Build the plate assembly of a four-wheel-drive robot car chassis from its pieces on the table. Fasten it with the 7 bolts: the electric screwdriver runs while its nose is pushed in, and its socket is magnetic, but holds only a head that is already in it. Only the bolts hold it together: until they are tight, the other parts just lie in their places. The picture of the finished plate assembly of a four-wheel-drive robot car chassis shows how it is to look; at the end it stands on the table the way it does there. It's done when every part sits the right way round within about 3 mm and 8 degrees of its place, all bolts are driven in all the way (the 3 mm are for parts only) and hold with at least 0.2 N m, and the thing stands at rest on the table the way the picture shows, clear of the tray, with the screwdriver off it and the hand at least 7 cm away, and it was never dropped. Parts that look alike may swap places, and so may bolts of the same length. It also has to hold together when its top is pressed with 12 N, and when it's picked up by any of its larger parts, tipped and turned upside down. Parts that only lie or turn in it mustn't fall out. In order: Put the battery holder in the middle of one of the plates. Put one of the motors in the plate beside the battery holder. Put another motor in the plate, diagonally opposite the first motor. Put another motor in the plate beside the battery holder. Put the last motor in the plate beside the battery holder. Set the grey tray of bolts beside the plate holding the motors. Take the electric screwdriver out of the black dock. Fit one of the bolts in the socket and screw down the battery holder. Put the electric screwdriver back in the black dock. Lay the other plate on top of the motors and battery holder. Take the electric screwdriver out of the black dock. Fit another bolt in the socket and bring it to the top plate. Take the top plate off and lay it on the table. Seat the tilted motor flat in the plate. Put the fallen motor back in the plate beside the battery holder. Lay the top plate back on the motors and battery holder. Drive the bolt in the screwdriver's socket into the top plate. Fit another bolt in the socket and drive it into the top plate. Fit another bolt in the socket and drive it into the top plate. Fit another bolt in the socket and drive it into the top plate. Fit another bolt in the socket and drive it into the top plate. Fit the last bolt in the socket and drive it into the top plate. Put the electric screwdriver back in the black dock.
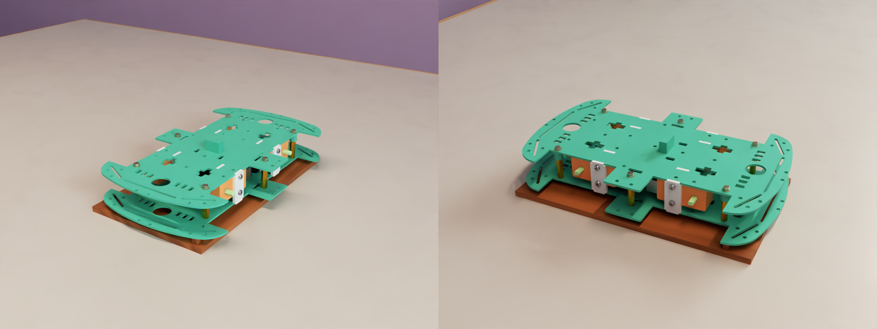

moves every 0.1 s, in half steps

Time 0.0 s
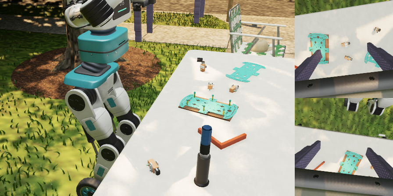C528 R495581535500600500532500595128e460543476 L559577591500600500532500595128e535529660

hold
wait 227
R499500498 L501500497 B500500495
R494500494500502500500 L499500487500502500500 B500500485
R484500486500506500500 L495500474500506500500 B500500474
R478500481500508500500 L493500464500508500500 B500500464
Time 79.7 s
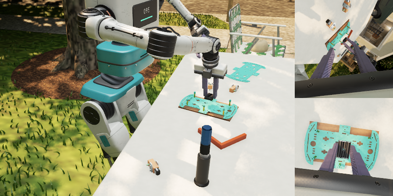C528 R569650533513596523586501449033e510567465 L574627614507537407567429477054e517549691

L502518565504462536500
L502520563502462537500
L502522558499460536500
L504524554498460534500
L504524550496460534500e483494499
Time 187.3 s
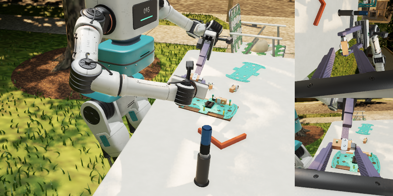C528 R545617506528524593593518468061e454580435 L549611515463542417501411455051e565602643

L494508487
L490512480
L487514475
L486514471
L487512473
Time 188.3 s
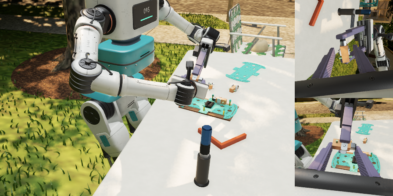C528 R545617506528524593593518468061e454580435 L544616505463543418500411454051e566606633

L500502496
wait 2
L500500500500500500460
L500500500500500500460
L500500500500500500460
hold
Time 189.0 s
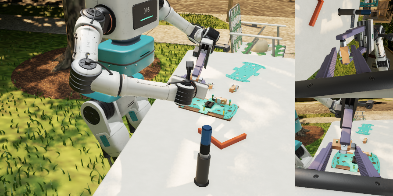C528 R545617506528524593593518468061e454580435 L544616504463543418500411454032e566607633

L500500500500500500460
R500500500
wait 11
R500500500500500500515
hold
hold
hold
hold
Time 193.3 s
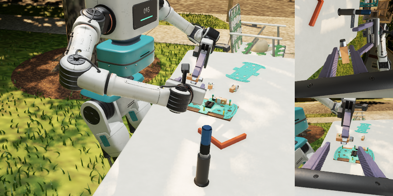C528 R539612488528524593593518468076e448577434 L544616504463543418500411454032e566607633

hold
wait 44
L500502504505500497500
L502504511513502491500
L506510517524506482500
L511516524533508474500
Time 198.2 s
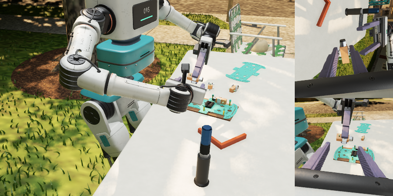C528 R539612488528524593593518468076e448577434 L545617506465553423493417445032e569603630

L513524532540510470500
L516534540546510468500
L520542546548512467500
L521550551546514468500
L519558552547514470500
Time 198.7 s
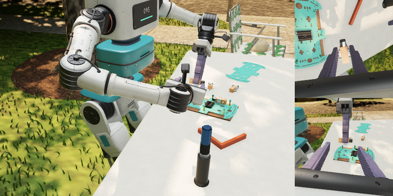C528 R539612488528524593593518468076e448577434 L550629519482590461463457418032e578590618

L517566549548514471500
L517572541546514475500
L516572532539512480500
L512560523530510483500
L509546513520506490500
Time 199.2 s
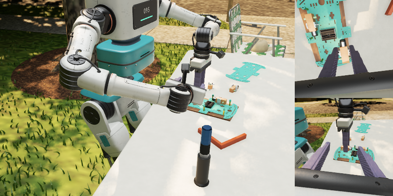C528 R539612488528524593593518468076e448577434 L554647529499600498448497414032e578587603

L504530507509502496500
L502516503503500498500
hold
hold
hold
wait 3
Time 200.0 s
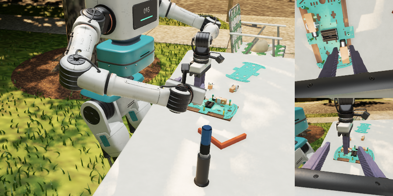C528 R539612488528524593593518468076e448577434 L555650529500600501448500415032e577588601

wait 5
L500504500
L498510501504500502500
L498518501508500505500
L497528499512500507500
L497530499510500505500
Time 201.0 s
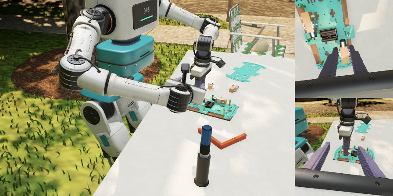C528 R539612488528524593593518468076e448577434 L554654529497600505448503415032e576590598

L499524498507500503500
L499516498
L499512498
L500510500
L502506499
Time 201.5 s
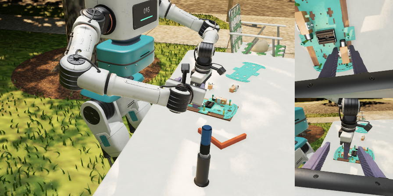C528 R539612488528524593593518468076e448577434 L554659529495599509448505415032e575591596

L502506499
hold
hold
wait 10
L501504502
hold
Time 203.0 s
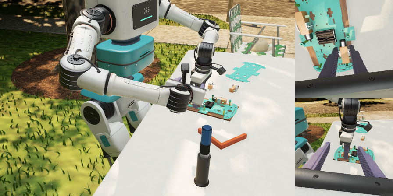C528 R539612488528524593593518468076e448577434 L554659529495599509448505415032e575591596

L502502503
L503502505
L503502505
L503502505
L503504505501500502500
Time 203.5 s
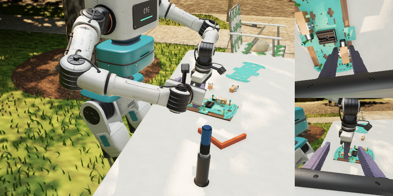C528 R539612488528524593593518468076e448577434 L554659529495600508448505415032e575591597

L505504504499500503500
L505504504495498503500
L503504501492498503500
hold
L502504499
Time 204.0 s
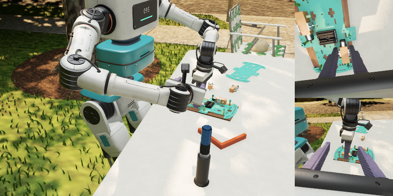C528 R539612488528524593593518468076e448577434 L555659529492600504448500414032e575592600

R500500500 L502504499498500494500
L502506499495500492500
L500504500495500492500
L497504499495500492500
hold
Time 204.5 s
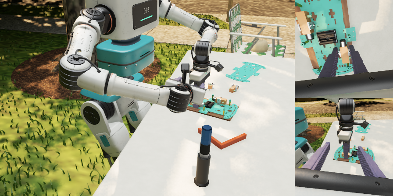C528 R539612488528524593593518468076e448577434 L555660529500600500448500414032e575592601

hold
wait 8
L500504500500500500514
L500504500500500500510
hold
hold
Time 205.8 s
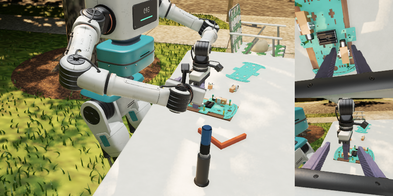C528 R539612488528524593593518468076e448577434 L555660529500600500448500414042e575592602

hold
hold
L500498500
L500494500
L500488500
L500482500
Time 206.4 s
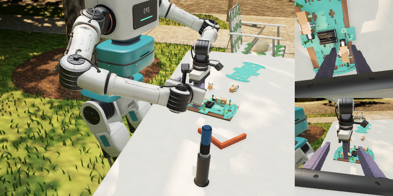C528 R539612488528524593593518468076e448577434 L555658529500600500448500414042e576592602

L500472500
L500460500
L500452500
L497450499
L499458498
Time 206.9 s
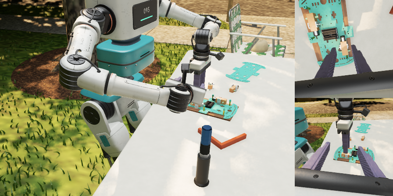C528 R539612488528524593593518468076e448577434 L554648529500600500448500414042e577587601

L502472499
L501484502
L500494500
hold
hold
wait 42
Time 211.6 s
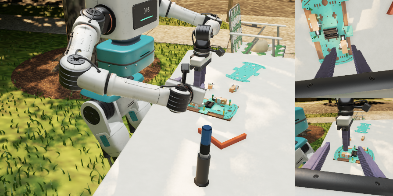C528 R539612488528524593593518468076e448577434 L554643529500600500448500414042e578585600

L501500502500504500503
L504498507502510499500
L509494518503518501500
L516492532504530500500
L524490549504542500500
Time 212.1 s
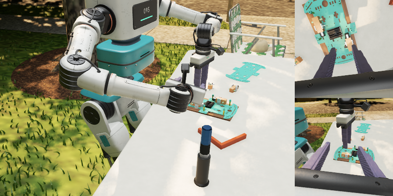C528 R539612488528524593593518468076e448577434 L557642535500600502433502426045e579584603

L533488562506550501500
L539490572507552500500
L540496577507552500500
L541500578508552502500
L544506579509552503500
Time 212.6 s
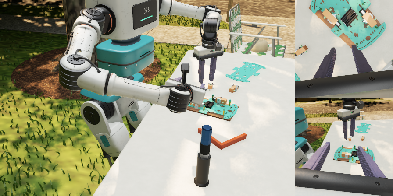C528 R539612488528524593593518468076e448577434 L568641555502600508406505467045e581579622

L544510579509552503500
L538514578508552505500
L534516571508552505500
L527516561508548505500
L521514548507540503500
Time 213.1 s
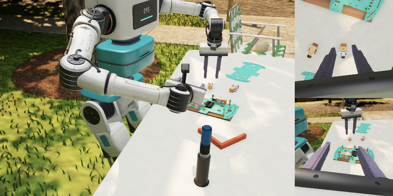C528 R539612488528524593593518468076e448577434 L577645575503599514401501515045e578576639

L515510531506528501500
L508506516503516501500
hold
hold
hold
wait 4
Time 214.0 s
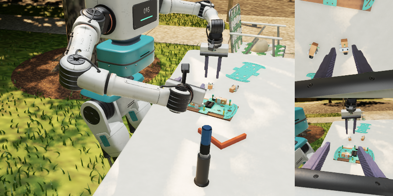C528 R539612488528524593593518468076e448577434 L579646578504599515403500525045e577575643

hold
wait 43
L500508500503502501500
L500518500504502500500
L499534503505504497500
L498546504507504496500
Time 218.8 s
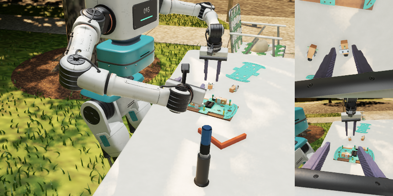C528 R539612488528524593593518468076e448577434 L579650578505598518404500527045e577577641

L497548507506504498500
L500542507503502498500
L502530506
L500522504
L502514503
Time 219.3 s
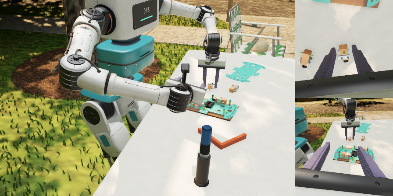C528 R539612488528524593593518468076e448577434 L579661580507598521404501528045e576581640

L501508502
hold
hold
L500500500
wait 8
L500500500500500500460
L500500500500500500460
L500500500500500500460
hold
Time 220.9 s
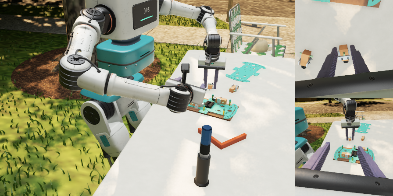C528 R539612488528524593593518468076e448577434 L579661580507598521404501528025e576582640

L500500500500500500464
hold
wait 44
R500498500498500501474 L500498500
R501492502497504507500 L500494500
R500482504494508513500 L500484500
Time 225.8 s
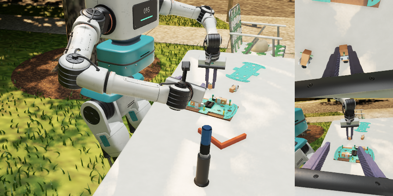C528 R539611488529527592591521465076e447576433 L579660580507598520404501528021e576582640

R499470510490512521500 L498470497498496504500e503480505
R500460514483518530500 L495456492493492507500
R500454519479526535500 L489444479487484513500
R499450524477532538500 L483436466481476519500
R500452529478534540500 L478434450475468528500
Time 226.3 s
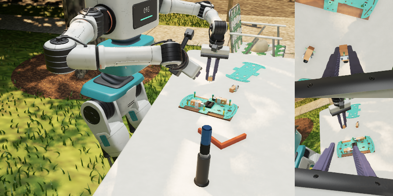C528 R539599494536553577571538441050e440564432 L575646574493599508401492514021e576576643

R500454533480536539500 L474434438472464534500
R501460535481540536500e517444501 L473438429473462536500
R501466535481542534500 L470444424474462538500
R499472536483544532500 L469448418477464541500
R499476536482546531500 L468450413478466543500
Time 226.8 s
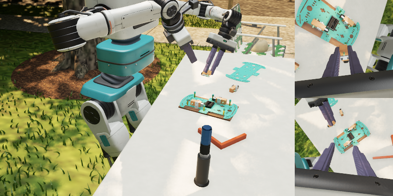C528 R539589503539578549528540413050e447549433 L568629552460588476412456485021e577576642

R500480533481548526500 L467454412480466544500
R499486532482548524500e562418529 L470460412483466547500
R497490528481550522500 L471464414484470549500
R498494523480550517500 L470468417485472550500
R500502519481548512500 L471472421488474551500e495536474
